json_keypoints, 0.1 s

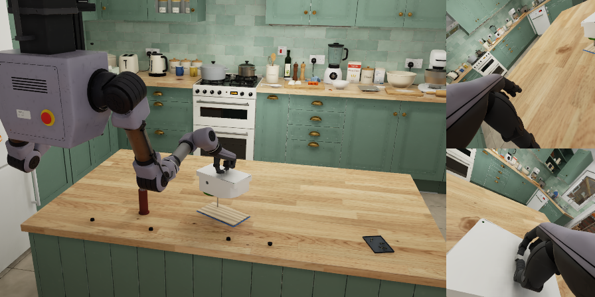R 593 -319 198, 7 -2 -100, 87 -48 7, 0, tips 15 36 108, 21 53 110, 5 45 63, -12 43 55, -28 40 51. L 500 299 313, 0 0 -100, -97 26 0, 96, tips 15 12 123, 26 -105 124, 5 -106 125, -16 -106 122, -40 -102 103. Base. Camera -971 -924 901, 88 34 -33, 37 -93 1
{"right": {"points": [585.2, -316.1, 318.2, 584.3, -314.0, 197.8, 601.8, -323.6, 199.1], "thumb": [15.2, 36.1, 108.1], "index": [21.4, 53.2, 109.7], "middle": [5.0, 45.0, 62.5], "ring": [-11.8, 43.4, 55.4], "little": [-27.7, 40.2, 51.0]}, "left": {"points": [499.6, 299.6, 433.2, 443.6, 314.2, 313.1, 555.6, 284.3, 313.3], "thumb": [15.0, 12.0, 123.1], "index": [25.9, -105.4, 124.4], "middle": [5.0, -106.2, 125.3], "ring": [-16.1, -106.3, 121.7], "little": [-39.7, -102.0, 103.2]}, "base": [0.0, 0.0, 0.000]}

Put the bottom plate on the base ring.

{"right": {"points": [587.1, -316.7, 318.2, 586.2, -314.6, 197.8, 603.7, -324.2, 199.1], "thumb": [16.7, 46.0, 103.2], "index": [20.5, 44.3, 103.6], "middle": [5.0, 44.3, 63.1], "ring": [-11.6, 43.5, 55.5], "little": [-27.3, 39.5, 51.5]}, "left": {"points": [499.7, 299.9, 433.2, 443.7, 314.5, 313.1, 555.8, 284.6, 313.2]}}
